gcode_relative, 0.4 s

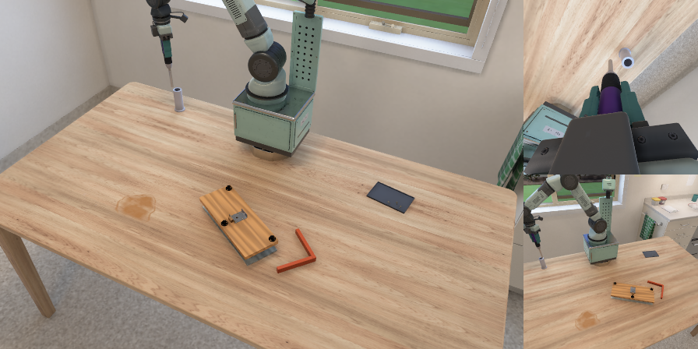R -7 -485 310, 1 3 -100, -65 -76 -3, 30. Camera 1369 608 1160, -68 -32 -66, -44 90 1

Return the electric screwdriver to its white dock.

G91 G1 X-43.5 Y-12.1 Z-22.1 A-1.2 B0.4 C-0.6 S0.1
